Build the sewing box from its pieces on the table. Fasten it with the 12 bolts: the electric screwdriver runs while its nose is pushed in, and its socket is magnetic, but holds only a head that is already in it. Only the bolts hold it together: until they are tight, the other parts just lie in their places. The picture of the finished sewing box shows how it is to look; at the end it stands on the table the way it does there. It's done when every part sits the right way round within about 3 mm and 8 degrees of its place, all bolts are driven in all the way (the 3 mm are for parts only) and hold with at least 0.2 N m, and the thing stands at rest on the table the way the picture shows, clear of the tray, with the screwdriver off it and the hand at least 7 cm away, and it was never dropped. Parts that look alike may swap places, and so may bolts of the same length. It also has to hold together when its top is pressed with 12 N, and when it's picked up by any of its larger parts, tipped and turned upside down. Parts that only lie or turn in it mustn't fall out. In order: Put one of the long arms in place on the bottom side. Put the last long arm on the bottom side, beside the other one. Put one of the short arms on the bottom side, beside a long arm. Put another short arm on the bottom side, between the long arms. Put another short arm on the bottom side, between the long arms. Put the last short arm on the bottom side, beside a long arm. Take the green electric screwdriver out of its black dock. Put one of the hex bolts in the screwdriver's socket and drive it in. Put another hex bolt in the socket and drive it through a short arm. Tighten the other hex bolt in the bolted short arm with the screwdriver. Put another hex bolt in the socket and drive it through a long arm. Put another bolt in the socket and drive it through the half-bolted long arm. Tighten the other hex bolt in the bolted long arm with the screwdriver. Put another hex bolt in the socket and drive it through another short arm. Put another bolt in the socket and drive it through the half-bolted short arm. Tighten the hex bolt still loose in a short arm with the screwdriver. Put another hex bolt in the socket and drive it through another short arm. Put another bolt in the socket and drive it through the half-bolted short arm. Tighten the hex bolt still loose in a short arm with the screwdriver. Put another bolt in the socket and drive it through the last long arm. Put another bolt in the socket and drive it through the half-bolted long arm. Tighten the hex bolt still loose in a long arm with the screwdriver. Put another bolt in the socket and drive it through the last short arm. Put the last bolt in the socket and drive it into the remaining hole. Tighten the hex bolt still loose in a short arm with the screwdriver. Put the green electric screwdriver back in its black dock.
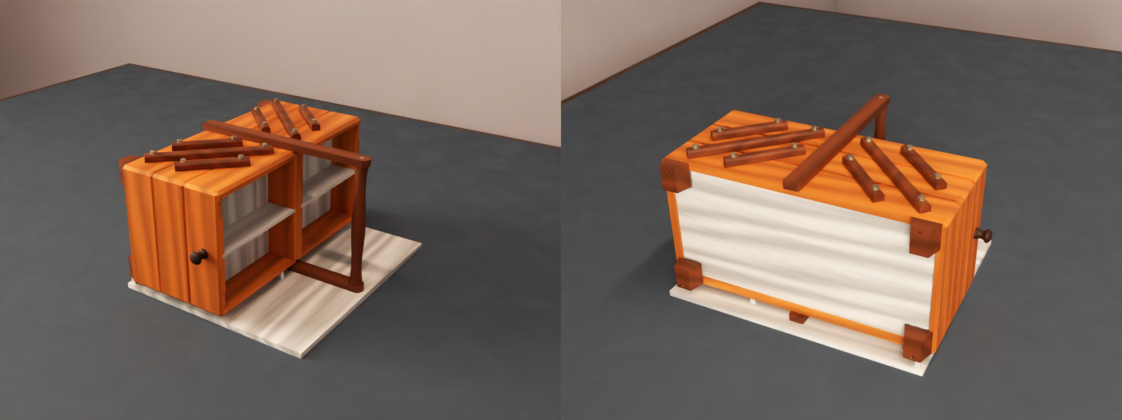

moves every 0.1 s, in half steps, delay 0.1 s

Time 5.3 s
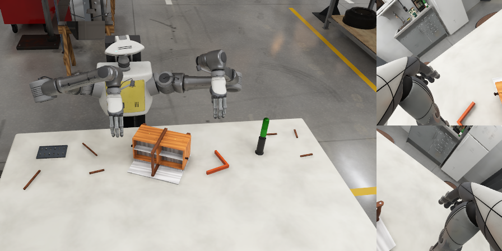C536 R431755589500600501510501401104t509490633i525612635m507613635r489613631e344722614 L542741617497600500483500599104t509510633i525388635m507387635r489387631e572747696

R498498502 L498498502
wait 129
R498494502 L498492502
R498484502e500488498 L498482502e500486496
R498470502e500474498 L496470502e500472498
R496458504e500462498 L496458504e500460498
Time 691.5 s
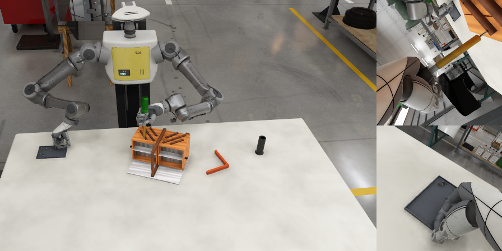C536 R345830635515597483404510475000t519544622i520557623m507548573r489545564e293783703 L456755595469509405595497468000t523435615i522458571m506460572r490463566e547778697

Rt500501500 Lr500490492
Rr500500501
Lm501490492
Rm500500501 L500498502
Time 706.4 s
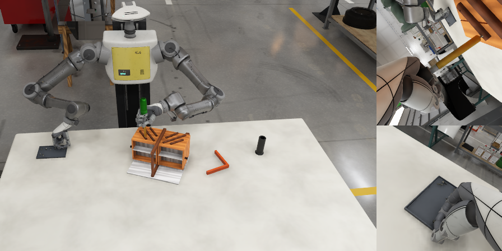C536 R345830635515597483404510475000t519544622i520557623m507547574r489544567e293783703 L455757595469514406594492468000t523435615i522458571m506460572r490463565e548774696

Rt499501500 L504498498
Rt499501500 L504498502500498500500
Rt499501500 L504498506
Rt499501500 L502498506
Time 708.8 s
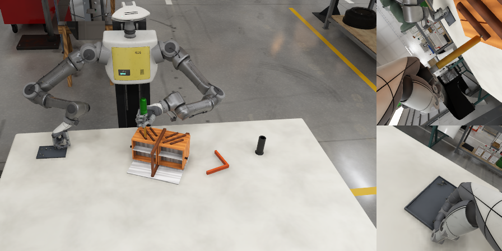C536 R345830635515597483404510475000t519544622i520557623m507547574r489544567e293783703 L455757595470514406595492469000t523435615i522458571m505460572r489463566e549773696

Rt499501500 Lr500490492
Rt499501500
Rt499501500
Rt499501500
Rt499501500
Rt499501500
Rt499501500
Rt499501500 Lr499490492
Rt499501500
Rt499501500
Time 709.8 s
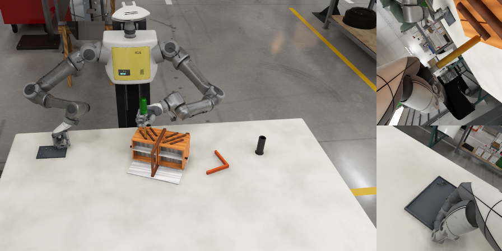C536 R345830635515597483404510475000t519544622i520557623m507547574r489544567e293783703 L455757595470514406595492469000t523435615i522458571m506460572r490463565e549773696

Rt499501500
Rt499501500
Rt499501500
Rt499501500
Rt499501500 Lm499491491
Rt499501500 Lr498490492
Rt499501500
Rt499501500 Lm500490492
Rt499501500
Rt499501500
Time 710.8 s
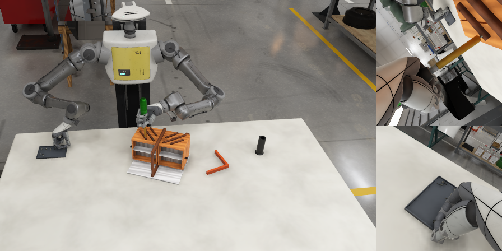C536 R345830635515597483404510475000t519544622i520557623m507547574r489544567e293783703 L455757595470514406595492469000t523435615i522458571m506460572r489463565e549773696

Rt499501499
Rt499501499
Rt499501500 Lr499490493
Rt499501500
Rt499501500
Rt499501500 Lm501490492r500490492
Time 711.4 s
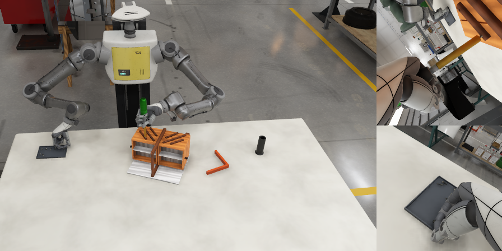C536 R345830635515597483404510475000t519544622i520557623m507547574r489544567e293783703 L455757595470514406595492469000t523435615i522458571m506460572r489463566e549773696

Rt499501500
Rt499501500
Rt499501500
Rt499501500
Rt499501500
Rt499501500
Rt499501500 Lm500490492
Rt499501500
Rt499501500 Lr499490492
Rt499501500
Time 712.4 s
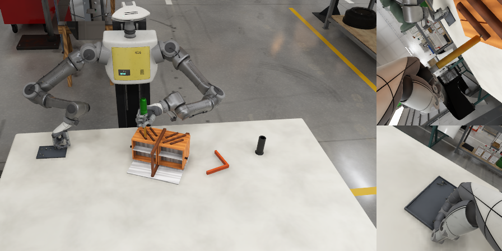C536 R345830635515597483404510475000t519544622i520557623m507547574r489544567e293783703 L455757595470514406595492469000t523435615i522458571m506460572r490463565e549773696

Rt499501500
Rt499501500
Rt499501500
Rt499501500
Rt499501500
Rt499501500 Lm499490492
Rt499501500 Lr498490492
Rt499501499
Rt499501499
Rt499501500
Rt499501500
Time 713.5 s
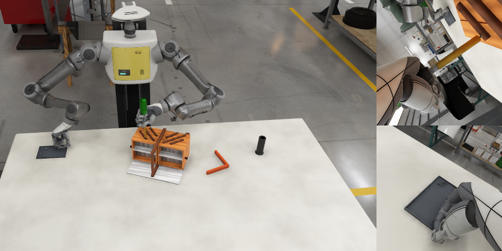C536 R345830635515597483404510475000t519544622i520557623m507547574r489544567e293783703 L455757595470514406595492469000t523435615i522458571m505460572r489463565e549773696

Rt499501500
Rt499501500 Lm501490492r499490492
Rt499501500
Rt499501500 Lr500490492
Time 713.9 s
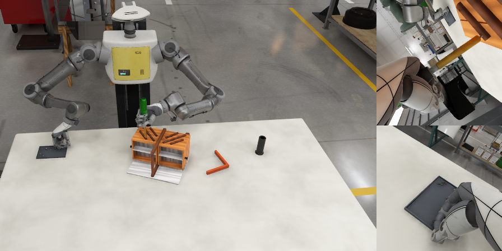C536 R345830635515597483404510475000t519544622i520557623m507547574r489544567e293783703 L455757595470514406595492469000t523435615i522458571m506460572r489463565e549773696

Rt499501500
Rt499501500
Rt499501500
Rt499501500
Rt499501500
Rt499501500
Rt499501500
Rt499501500
Rt499501500
Rt499501500 Lm500490492
Rt499501500
Rt499501500 L500500502
Rt499501500 L500502500r499490492
Rt499501500 L500506500
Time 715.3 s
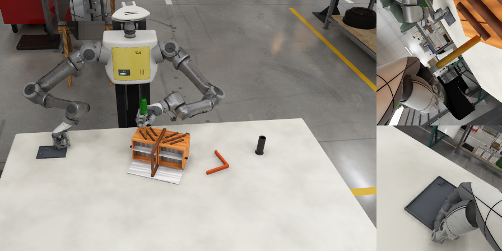C536 R345830635515597483404510475000t519544622i519557623m507547574r489544567e293783703 L455757595470514406595492469000t523435615i522458571m506460572r490463565e549773695

Rt499501499 L500506502
Rt499501499
Rt499501500 L500504502
Rt499501500
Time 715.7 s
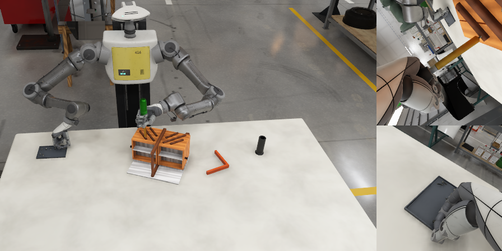C536 R345830635515597483404510475000t519544622i520557623m507547574r489544567e293783703 L455758595470515406595492469000t523435615i522458571m506460572r490463565e548773695

Rt499501500 L502504504
Rt499501500 L500504504
Rt499501500 Lr498490493
Rt499501500
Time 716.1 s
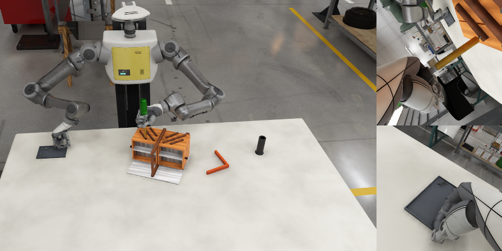C536 R345830635515597483404510475000t519544622i520557623m507547574r489544567e293783703 L456758595470515406595492469000t523435615i522458571m506460572r490463565e548774696

Rt499501500 L500504502
Rt499501500
Rt499501500 Lm500490492r499490492
Rt499501500
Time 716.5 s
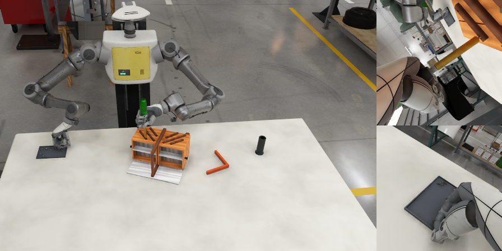C536 R345830635515597483404510475000t519544622i520557623m507547574r489544567e294783703 L456758595470515406595492469000t523435615i522458571m506460572r489463566e548774696

Rt499501500 L500504504
Rt499501500 Lr500490492
Rt499501500
Rt499501500 L500504502
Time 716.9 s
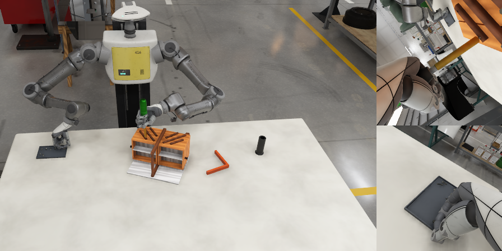C536 R345830635515597483404510475000t519544622i519557623m507547574r489544567e294783703 L456758595470515406595492469000t523435615i522458571m506460572r490463565e548774696

Rt499501500
Rt499501500
Rt499501500 L500504502
Rt499501500
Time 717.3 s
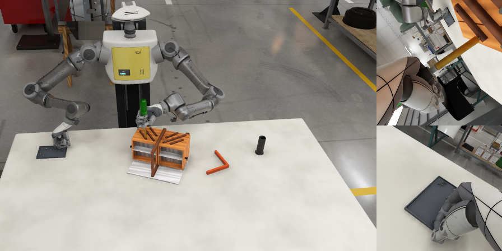C536 R345830635515597483404510475000t519545622i519557623m507547574r489544567e294783703 L456759595470515406595492469000t523435615i522458571m506460572r490463566e548774696

Rt499501499
Rt499501499 L500504504i500493490
Rt499501500
Rt499501500 L500504502
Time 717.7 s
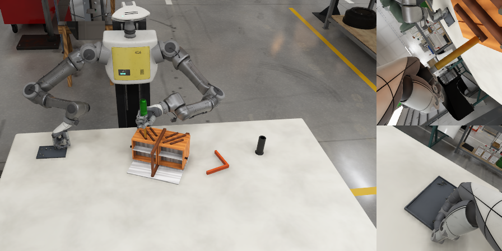C536 R345830635515597483404510475000t519544622i520557623m507547574r489544567e294783703 L456759595470515406595492469000t523435615i522458571m506460572r490463565e548774696

Rt499501500
Rt499501500
Rt499501500 Li501493490
Rt499501500
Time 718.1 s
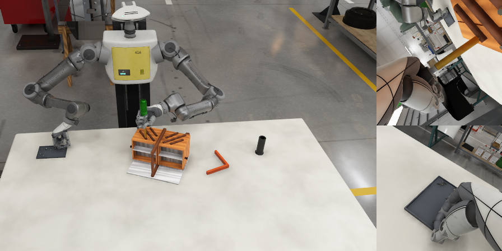C536 R345830635515597483404510475000t519544622i520557623m507547574r489544567e294783703 L456759595470515406595492469000t523435615i521458571m506460572r490463566e548774696

Rt499501500
Rt499501500
Rt499501500 L500498504
Rt499501500 L500492506
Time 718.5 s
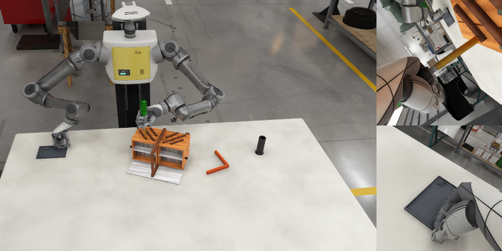C536 R345830635515597483404510475000t519544622i520557623m507547574r489544567e294783703 L456759595470515406595492469000t523435615i522458571m506460572r490463566e548774696

Rt499501500 L500492506
Rt499501500
Rt499501500
Rt499501500
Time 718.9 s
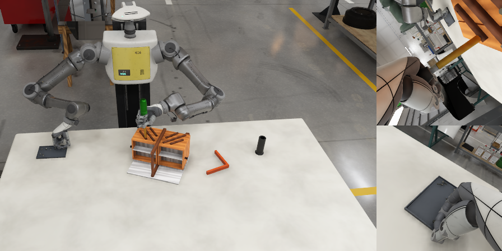C536 R345830635515597483404510475000t519545622i519557623m507547574r489544567e293783703 L456758595470514406595491469000t523435615i522458571m506460572r490463566e549774696

Rt499501500
Rt499501499
Rt499501499 Lr498491492
Rt499501500
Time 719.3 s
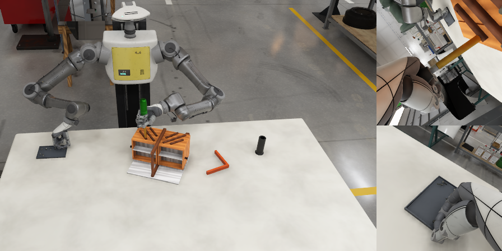C536 R345830635515597483404510475000t519544622i520557623m507547574r489544567e293783703 L456758595470513406595491469000t523435615i522458571m506460572r490463566e549774696

Rt499501500
R500498502t499501500
R500496502t499501500 Li501493490
R504490498t499501500 L500494502
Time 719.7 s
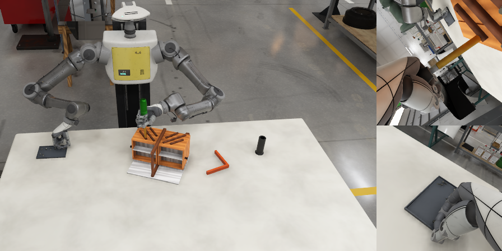C536 R345830635515597483404510475000t519544622i519557623m507547574r489544567e293783703 L456758595470513406595491469000t523435615i522458571m506460572r489463566e549774696

R508480495496498496500t499502499i500498499 L500492502r499490492
R527472486493492489500 L500486502
R548466473489486481500 L500480502
R563464460486482475500 L500476500504498500500
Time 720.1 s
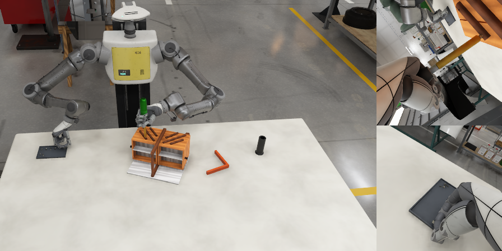C536 R351825631523595479406516469000t519544622i520557623m507547574r489544567e295783701 L455756595470513406595492469000t523435615i522458571m506460572r489463566e549772695

R569466452484480471500e511502483 L498474494506498502500r500490492
R572470449482478469500 L490476473516492505500
R572474449484478467500 L479482449530482508500
R572476449486478465500 L471494426539476511500
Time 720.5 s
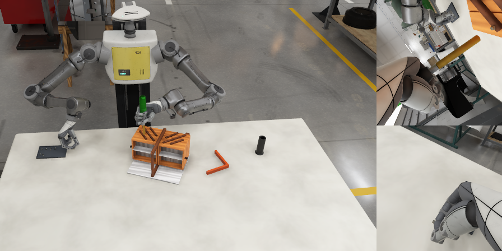C536 R367819620544586475416529454000t519544622i520557623m507547574r489544567e298785697 L454752590474520406596497473000t523435615i522458571m506460572r490463566e547763688

R572478449486478465500 L466506414547472515500
R574478449486478465500 L466518410549470519500
R576476447488478465500e530516478 L468526412545470521500
R578476447490478463500 L468530414543470523500i501493489r499491492
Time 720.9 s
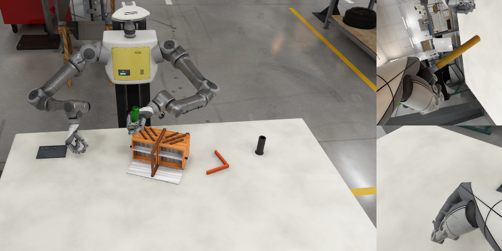C536 R385814608568570478435544439000t519544622i520557623m507547574r489544567e304789693 L448758571488549414599515495000t523435615i522458571m506460572r490463566e532753674

R576478447492478463500 L466530412540470525500
R571480451494480466500 L468532414538470527500
R565482456494482468500 L473530422532472526500r498491492
R550484469496488476500 L482520445523480520500
